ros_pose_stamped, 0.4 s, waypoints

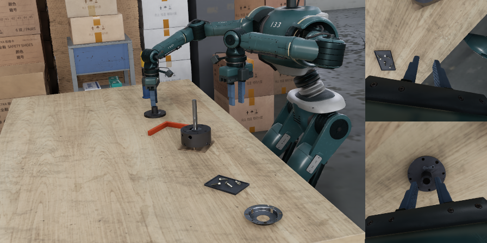R 553 -274 61, -1 0 -100, 34 94 -1, 37. L 371 300 202, 0 0 -100, -92 -38 0, 31. Base. Camera 894 1738 660, -21 -92 -32, -97 24 -6
right_pose: {position: {x: 0.5534, y: -0.2736, z: 0.0613}, orientation: {x: -0.175, y: -0.985, z: 0.003, w: 0.003}}
right_gripper: {position: 0.0371}
left_pose: {position: {x: 0.3713, y: 0.3001, z: 0.2016}, orientation: {x: -0.831, y: 0.556, z: 0.000, w: 0.002}}
left_gripper: {position: 0.0307}
base: {forward: 0.0000, left: 0.0000, turn_left: 0.000}

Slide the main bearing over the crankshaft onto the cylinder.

right_pose: {position: {x: 0.5540, y: -0.2742, z: 0.0438}, orientation: {x: -0.175, y: -0.985, z: 0.003, w: 0.002}}
right_gripper: {position: 0.0471}
left_pose: {position: {x: 0.3716, y: 0.3000, z: 0.2018}, orientation: {x: -0.831, y: 0.556, z: 0.000, w: 0.002}}
